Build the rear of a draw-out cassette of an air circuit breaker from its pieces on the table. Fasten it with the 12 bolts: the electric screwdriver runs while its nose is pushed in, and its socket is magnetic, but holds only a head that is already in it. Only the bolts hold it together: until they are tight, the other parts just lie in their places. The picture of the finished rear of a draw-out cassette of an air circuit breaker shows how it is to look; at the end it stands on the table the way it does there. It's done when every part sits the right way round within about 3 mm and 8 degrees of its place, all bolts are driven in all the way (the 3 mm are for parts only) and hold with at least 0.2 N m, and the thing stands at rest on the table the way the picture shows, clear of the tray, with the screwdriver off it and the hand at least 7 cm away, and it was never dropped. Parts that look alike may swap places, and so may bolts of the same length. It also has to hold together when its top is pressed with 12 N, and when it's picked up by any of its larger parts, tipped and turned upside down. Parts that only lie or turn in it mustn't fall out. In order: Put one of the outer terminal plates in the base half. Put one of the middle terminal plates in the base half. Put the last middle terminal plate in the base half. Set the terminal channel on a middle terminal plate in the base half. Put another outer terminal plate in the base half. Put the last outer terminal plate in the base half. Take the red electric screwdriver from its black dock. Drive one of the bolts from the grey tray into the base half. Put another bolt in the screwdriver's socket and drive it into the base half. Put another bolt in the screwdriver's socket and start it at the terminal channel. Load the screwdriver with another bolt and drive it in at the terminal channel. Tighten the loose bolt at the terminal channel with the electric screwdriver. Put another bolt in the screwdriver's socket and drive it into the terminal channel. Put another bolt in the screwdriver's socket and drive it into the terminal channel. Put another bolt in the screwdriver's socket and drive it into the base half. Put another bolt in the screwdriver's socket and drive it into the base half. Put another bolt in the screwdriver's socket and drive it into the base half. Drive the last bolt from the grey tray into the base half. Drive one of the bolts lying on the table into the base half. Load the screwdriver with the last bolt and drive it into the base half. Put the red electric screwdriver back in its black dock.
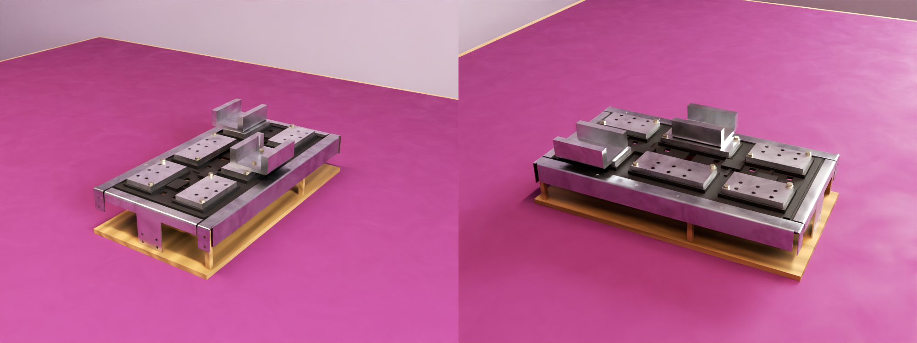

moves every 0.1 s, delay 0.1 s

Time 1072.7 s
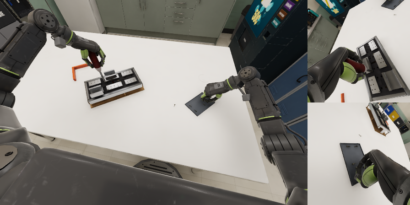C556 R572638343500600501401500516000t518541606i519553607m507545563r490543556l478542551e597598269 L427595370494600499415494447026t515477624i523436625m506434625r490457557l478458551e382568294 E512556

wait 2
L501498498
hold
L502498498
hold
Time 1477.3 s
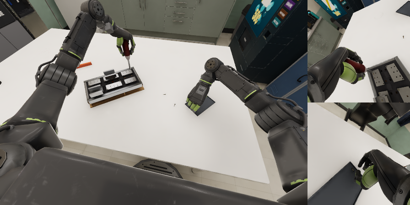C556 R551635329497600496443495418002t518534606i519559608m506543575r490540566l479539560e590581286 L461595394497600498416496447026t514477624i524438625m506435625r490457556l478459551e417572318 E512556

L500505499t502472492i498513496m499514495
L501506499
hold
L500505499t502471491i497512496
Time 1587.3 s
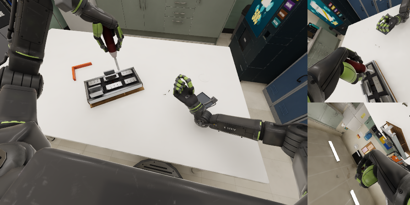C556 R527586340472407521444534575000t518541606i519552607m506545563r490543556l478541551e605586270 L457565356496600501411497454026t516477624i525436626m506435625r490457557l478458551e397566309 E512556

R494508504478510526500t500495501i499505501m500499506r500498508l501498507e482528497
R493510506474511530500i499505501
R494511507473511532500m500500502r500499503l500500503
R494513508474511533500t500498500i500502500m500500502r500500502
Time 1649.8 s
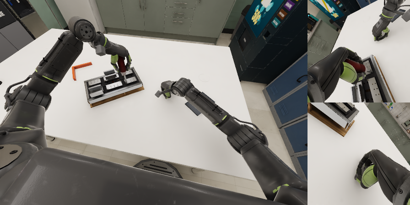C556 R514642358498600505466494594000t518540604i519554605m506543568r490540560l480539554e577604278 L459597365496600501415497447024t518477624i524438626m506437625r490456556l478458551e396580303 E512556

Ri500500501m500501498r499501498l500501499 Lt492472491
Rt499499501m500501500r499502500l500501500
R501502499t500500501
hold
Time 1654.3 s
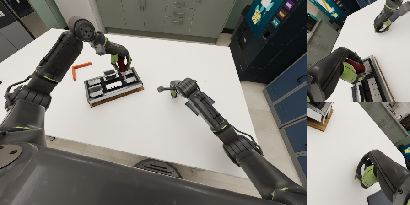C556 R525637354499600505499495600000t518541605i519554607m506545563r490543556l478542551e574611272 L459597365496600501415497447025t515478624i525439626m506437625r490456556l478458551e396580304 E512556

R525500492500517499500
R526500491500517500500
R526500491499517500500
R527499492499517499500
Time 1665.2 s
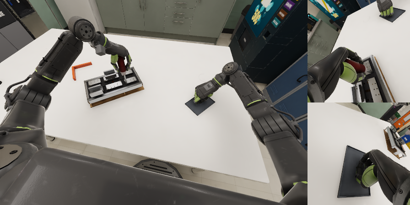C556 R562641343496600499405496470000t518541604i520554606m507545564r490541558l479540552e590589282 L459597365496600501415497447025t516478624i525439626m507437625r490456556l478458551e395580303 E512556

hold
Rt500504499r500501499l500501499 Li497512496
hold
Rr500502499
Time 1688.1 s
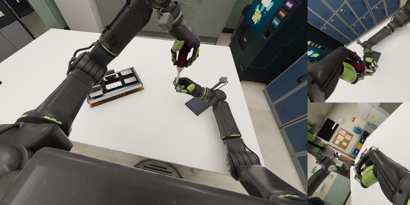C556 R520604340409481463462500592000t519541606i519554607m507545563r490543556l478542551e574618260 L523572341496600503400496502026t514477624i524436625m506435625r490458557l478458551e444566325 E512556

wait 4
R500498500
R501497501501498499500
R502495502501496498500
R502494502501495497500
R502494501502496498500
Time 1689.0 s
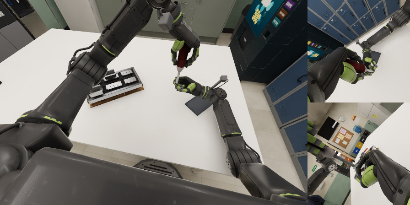C556 R521603341410483460459500591000t519541606i519554607m507545563r490543556l478542551e575617262 L523572342496600503400496502026t514477624i524436625m506435625r490458557l478458551e444566325 E512556

R501496500501497499500
R500497499
R499498499
R499498500
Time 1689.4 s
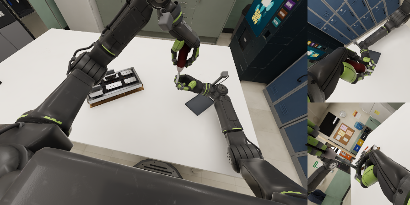C556 R521602341412485456455500589000t519541606i519554607m507545563r490543556l478542551e576614265 L523571341496600503400496502026t514477624i524436625m506435625r490458557l478458551e444566325 E512556

R498498499
R498497498
Lr500499499
R500498498
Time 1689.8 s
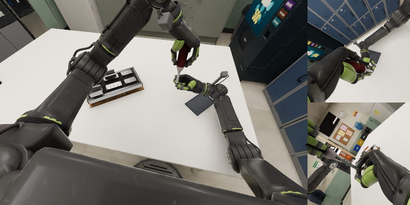C556 R521601341412485456455500589000t518541606i519554607m507545563r490543556l478542551e575615265 L523571341496600503400496502026t514477624i524436625m506435625r490458557l478458551e444566325 E512556

R501498498
R501498499
R500498500
R499498501
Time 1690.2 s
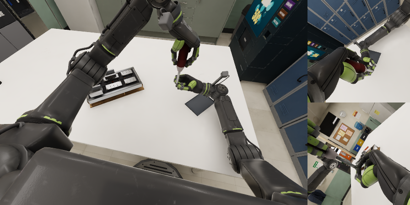C556 R521601341412485456455500589000t518541606i519554607m507545563r490543556l478542551e576615265 L523571341496600503400496502026t514477624i524436625m506435625r490458557l478458551e444566325 E512556

R498498499t501504498
R498497498
R499498497t500503498i500498500
R500498497t500504498
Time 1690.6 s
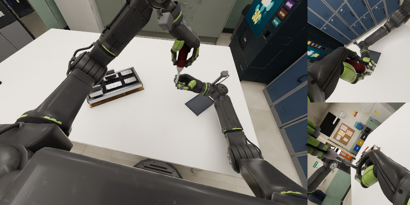C556 R521601341412485456455500589000t518541606i520552605m507545563r490543556l478542551e575614265 L523571341496600503400496502026t514477624i524436625m506435625r490458557l478458551e444566325 E512556

R500498498
R500498500 Lm500507497
R499499500i500497499
R499501499
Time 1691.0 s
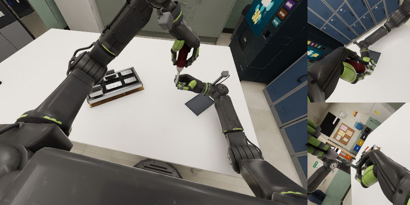C556 R521601341412485456455500589000t518542606i519552606m507545563r490543556l478542551e576615265 L523571341496600503400496501026t514477624i524436625m506435625r490458557l478458551e444566325 E512556

R499503499
R500503499
hold
hold
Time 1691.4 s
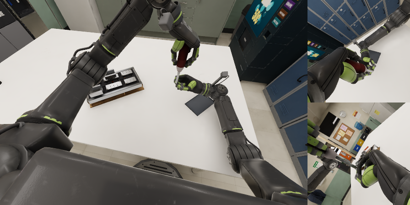C556 R521602341412485456455499589000t518542606i519552607m507545563r490543556l478542551e575615265 L523572341496600503400496502026t514477624i524436625m506435625r490458557l478458551e444566325 E512556

Rt501504498
hold
R499499499
hold
hold
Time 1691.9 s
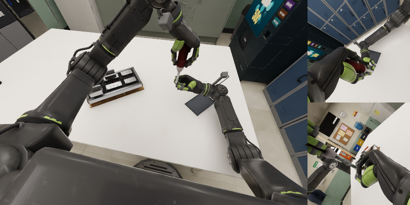C556 R521602341412485456455500589000t518542606i519552607m507545563r490543556l478542551e575615265 L523572341496600503400496502026t514477624i524436625m506435625r490458557l478458551e444566325 E512556

hold
Lt502485497
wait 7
Rt500503498r500500501
Rt500500499i500501500m500498503r500499502l500499501
Rt500496500i499504501m500500506r500499505l500499504
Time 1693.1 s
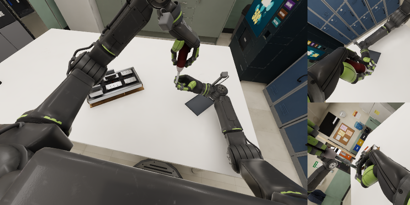C556 R521602341412485456455500589000t518542606i519552607m507545563r490543556l478542551e575615265 L523572341496600503400496501026t515477624i524436625m506435625r490458557l478458551e444566325 E512556

Rt500495501i499506502m500499507r500498505l501498505
Ri499505501r500499504l500499504
Lt501485496
R500499499t500497500i500502500m500500502r500500502l500500502
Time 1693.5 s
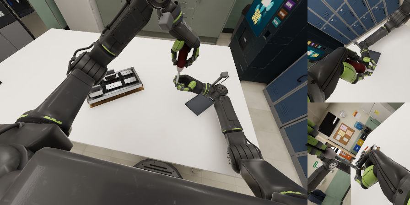C556 R521602341412485456455500589000t518537606i518557608m507543570r490541561l479540556e575615265 L523571341496600503400496502026t515477624i524436625m506435625r490458557l478458551e444566325 E512556

Rm500500502r500500502
R502500501r500500502 Li498508498
R505502502m499500502r500500502l500500502
R508503503m499500502
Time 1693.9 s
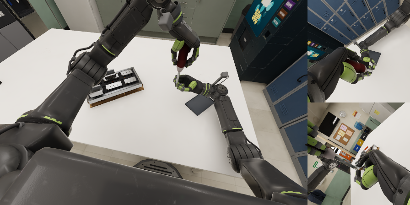C556 R522603342412485456455500589002t518535606i518559608m507543572r490541564l478540558e575614265 L523571341496600503400496502026t515477624i524436625m506435625r490458557l478458551e444566325 E512556

R510504504
R509504503r500499501l501499501
R507503502r500499501
R504501501 Lt500485497
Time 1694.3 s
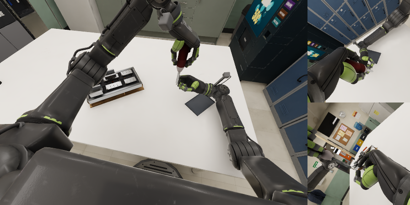C556 R526605343412485456455500589002t518534606i518559608m506543574r490541565l479539559e576613267 L523572341496600503400496502026t515477624i524436625m506435625r490458557l478458551e443566325 E512556

hold
hold
hold
hold
hold
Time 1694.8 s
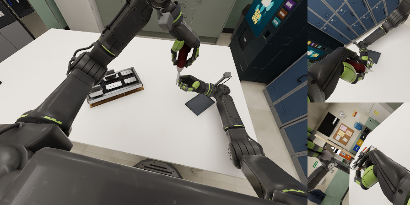C556 R527605344412485456455500589002t518534606i518559608m506543574r490540566l479539560e576612268 L523572341496600503400496502026t514477624i524436625m506435625r490458557l478458551e444566325 E512556

hold
hold
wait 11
Rt500499500i500501500
hold
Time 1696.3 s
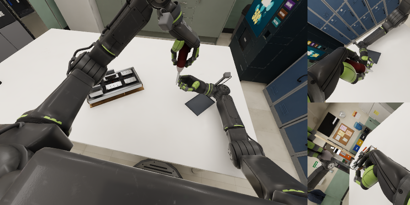C556 R527605344412485456455500589002t518534606i518559608m506543574r490540566l479539560e576612268 L523572341496600503400496502026t514477624i524436625m506435625r490458557l478458551e444566325 E512556

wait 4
R501499499
R502500500
R505500501501500499500
R510499502501500497500
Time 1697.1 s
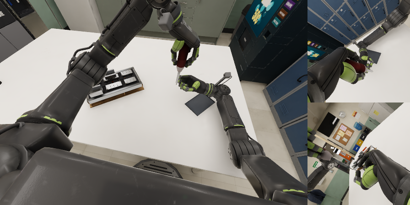C556 R528605344412485456455500589003t518534606i518560608m506543574r490540566l479539560e576612268 L523572341496600503400496502026t514477624i524436625m506435625r490458557l478458551e444566325 E512556

R520496501502500491500 L497496500500499500500
R529491499503500484500 L492495504500498500500
R537485495504501477500 L483496510500495500500
R542481491505501471500e546473494 L472498517500491500500
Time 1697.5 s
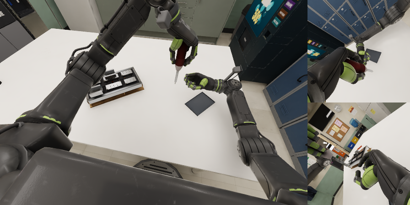C556 R537604344410502456456504590003t518534606i518560608m506543574r490540566l479539560e583608269 L521571343496600503400496499026t514477624i524436625m506435625r490458557l478458551e442566325 E512556

R544478489506502468500 L463501523500488500500
R544476488507502469500 L457505526500487500500
R543475486507503470500 L454508528500487500500
R543473486507504470500 L453509528500488500500
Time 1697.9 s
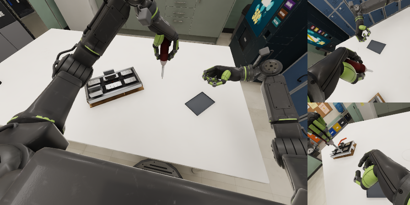C556 R554598341418540460462514591003t518534606i518560608m506543574r490540566l479539560e602596265 L507572352496600502401496484026t514477624i524436625m506435625r490458557l478458551e431567324 E512556

R541473485507505471500 L455510527500488500500
R541473484508506471500 L456512527500488500500
R540474483509507471500 L457515526500488500500
R540475483509507471500 L457517525501488500500
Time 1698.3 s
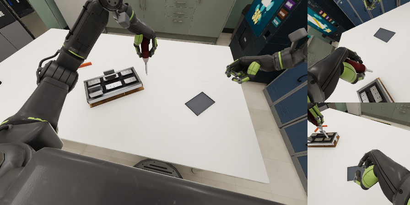C556 R577587334445579474480517596003t518534606i518560608m506543574r490540566l479539560e615582258 L486578366496600500407496464026t514477624i524436625m506435625r490458557l478458551e418570320 E512556

R538476484510508470500 L461519523501488501500
R536478485511509470500 L466521519500489501500e482505490
R532481486511508474500 L476518514500492500500
R526485488509506480500 L486511508500496500500
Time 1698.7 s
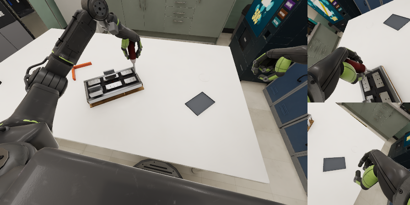C556 R595578329483598493498507600003t518534606i518560608m506543574r490540566l479539560e623571249 L470587376495600500414496449026t514477624i524436625m506435625r490458557l478458551e409573315 E512556

R517490492506504486500 L494504503501498500500
R508495495503502493500 L498501501
L499500500
R500499499
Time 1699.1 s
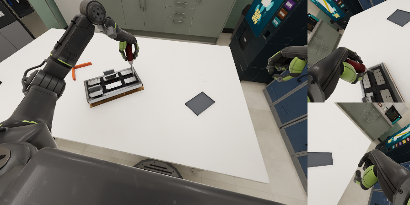C556 R602574326500600501504499600003t518534606i518560608m506543574r490540566l479539560e626568243 L468590378495600500416496447026t514477624i524436625m506435625r490458557l478458551e407574314 E512556

Lt501485497
hold
hold
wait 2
R499499499500500499500
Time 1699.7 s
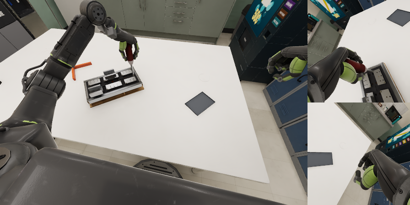C556 R602574326500600501504499600003t518534606i518560608m506543574r490540566l479539560e626568243 L468590378495600500416496447026t514477624i524436625m506435625r490458557l478458551e407574314 E512556

hold
hold
hold
hold
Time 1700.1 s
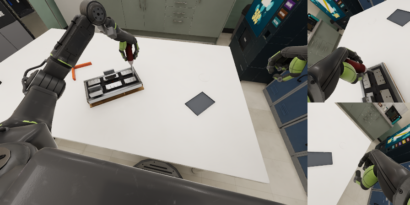C556 R602575326500600501504499600003t518534606i518560608m506543574r490540566l479539560e626568243 L468590378495600500416496447026t514477624i524436625m506435625r490458557l478458551e407574314 E512556

hold
hold
hold
hold
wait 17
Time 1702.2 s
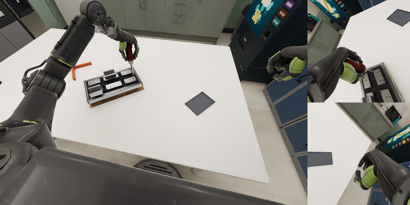C556 R602575326500600501504499600003t518534606i518560608m506543574r490540566l479539560e626568243 L468590378495600500416496447026t514477624i524436625m506435625r490458557l478458551e407574314 E512556

hold
hold
hold
hold
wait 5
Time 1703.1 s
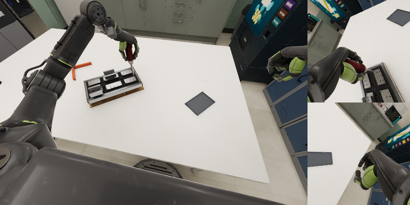C556 R602575326500600501504499600003t518534606i518560608m506543574r490540566l479539560e626568243 L468590378495600500416496447026t514477624i524436625m506435625r490458557l478458551e407574314 E512556

hold
L500500499
L500502499
L501503500
L501503500
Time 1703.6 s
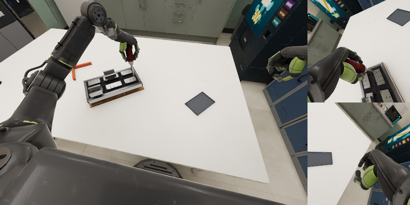C556 R602575326500600501504499600003t518534606i518560608m506543574r490540566l479539560e626568243 L468591378495600500416496447026t514477624i524436625m506435625r490458557l478458551e407575314 E512556

L500502499
L499502499
L499502499i499507498
L499498499
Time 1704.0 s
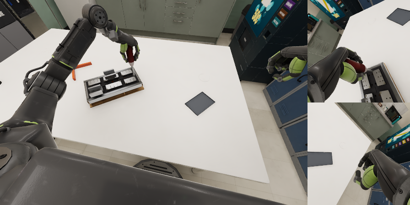C556 R602575326500600501504499600003t518534606i518560608m506543574r490540566l479539560e626568243 L468593378496600501415497447026t514477624i524436625m506435625r490458556l478458551e407575314 E512556

hold
hold
hold
hold
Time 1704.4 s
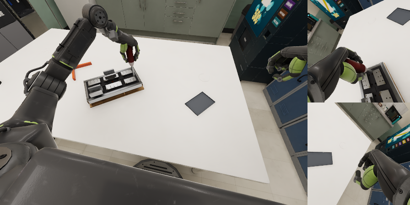C556 R602575326500600501504499600003t518534606i518560608m506543574r490540566l479539560e626568243 L468593378495600500416496447026t514477624i524436625m506435625r490457557l478458551e407575313 E512556

hold
hold
Lt502485497
hold
hold
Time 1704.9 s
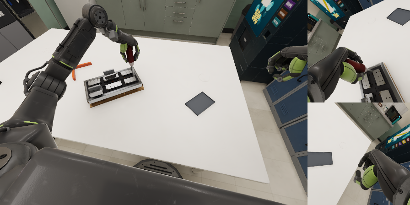C556 R602575326500600501504499600003t518534606i518560608m506543574r490540566l479539560e626568243 L468593378495600500416496447026t514477624i524436625m506435625r490457557l478458551e407575313 E512556

L500498500
hold
L499499499
hold
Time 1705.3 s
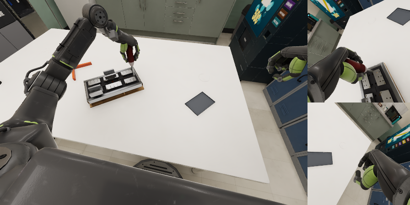C556 R602575326500600501504499600003t518534606i518560608m506543574r490540566l479539560e626568243 L468593378495600500416496447026t515477624i524436625m506435625r490457556l478458551e408575314 E512556

L499499498
L500498497
L501499498
L501499499
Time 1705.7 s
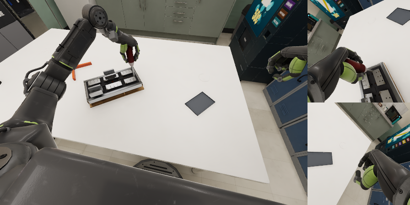C556 R602575326500600501504499600003t518534606i518560608m506543574r490540566l479539560e626568243 L468593378495600500416496447026t515477624i524436625m506435625r490457556l478458551e407575313 E512556

L501499500t501485496
hold
L499499501
L498499500
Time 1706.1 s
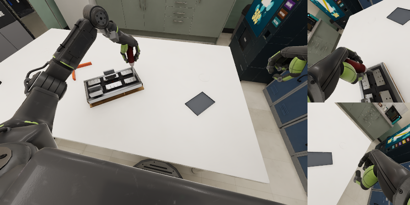C556 R602575326500600501504499600003t518534606i518560608m506543574r490540566l479539560e626568243 L469593378495600500416496447026t515477624i524436625m506435625r490457556l478458551e408576313 E512556

hold
L499498498
L499499498
L500499498500500500500
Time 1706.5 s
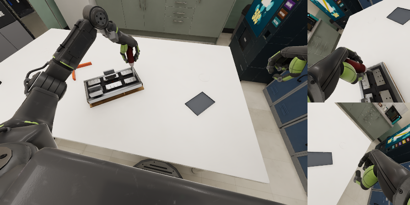C556 R602575326500600501504499600003t518534606i518560608m506543574r490540566l479539560e626568243 L468594378495600500416496447026t515477624i524436625m506435625r490457556l478458551e407576313 E512556

hold
hold
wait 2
Le509509501
hold
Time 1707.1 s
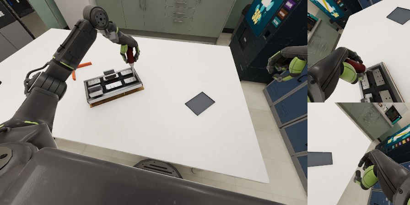C556 R602575326500600501504499600003t518534606i518560608m506543574r490540566l479539560e626568243 L468594378495600500416496447026t515477624i524436625m506435625r490457556l478458551e407576313 E512556

L500500499
hold
hold
hold
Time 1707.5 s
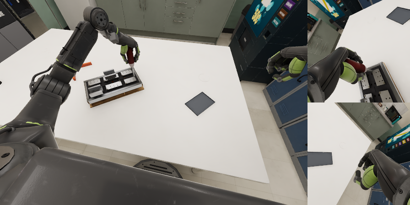C556 R602575326500600501504499600003t518534606i518560608m506543574r490540566l479539560e626568243 L468595378495600500416496447026t514477624i524436625m506435625r490457556l478458551e409579313 E512556

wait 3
L499499499t502477493i498511496m500511495
L499502499t502474493i498513496m500512495
L500504499t502472492i498515496m500514494
L500506499
hold
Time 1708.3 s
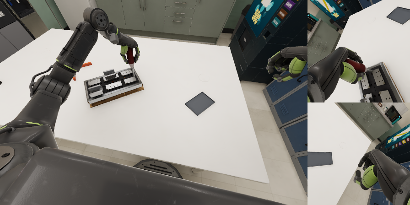C556 R602575326500600501504499600003t518534606i518560608m506543574r490540566l479539560e626568243 L468595378495600500416496447025t514477624i524437625m506436624r490457556l478458551e409579313 E512556

L499505499t503472491i497513495
hold
L499505499
L499505499
